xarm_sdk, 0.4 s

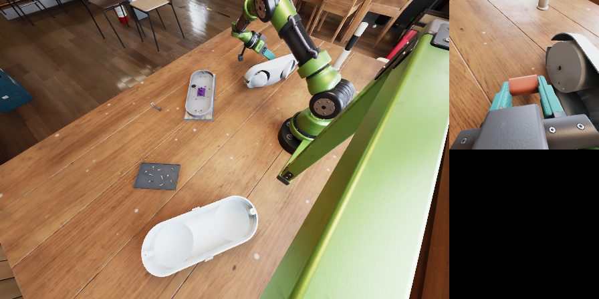R 361 -321 67, -53 -62 -59, -83 52 20, 45. Camera 21 451 527, 30 -36 -88, -77 -64 0
arm.set_servo_cartesian([361.3, -320.7, 67.0, 161.3, -51.8, -107.1])
arm.set_gripper_position(410)

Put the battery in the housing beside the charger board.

arm.set_servo_cartesian([380.1, -251.4, 76.2, 141.4, -35.7, -72.1])
arm.set_gripper_position(320)
